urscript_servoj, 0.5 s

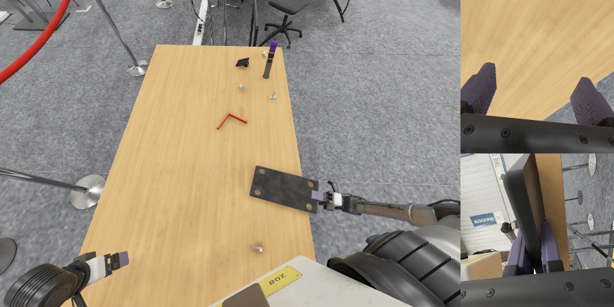R joints -33 66 -39 82 20 73 -81, 164 -425 773, 63 78 -2, -1 -1 -100, 13. L joints -26 61 11 143 61 -100 42, 251 370 945, 0 0 -100, 0 100 0, 94. Torso joints 387. Base. Head -24 66. Camera 214 -24 1513, 37 -16 -91, -40 -92 0
servoj([-0.5838, 1.1551, -0.6775, 1.4254, 0.3507, 1.2705, -1.4061]) # right
rq_move(220) # right
servoj([-0.4511, 1.0721, 0.1887, 2.5037, 1.0617, -1.7517, 0.7254]) # left
rq_move(0) # left
set_torso([0.387])
set_base([0.000, 0.000, 0.0000])
set_head([-0.4130, 1.1504])

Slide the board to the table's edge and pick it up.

servoj([-0.7264, 1.3013, -0.6141, 1.6035, 0.4701, 1.2745, -1.4953]) # right
rq_move(254) # right
servoj([-0.4490, 1.0720, 0.1859, 2.5033, 1.0610, -1.7514, 0.7261]) # left
set_base([0.000, 0.000, -0.0005])
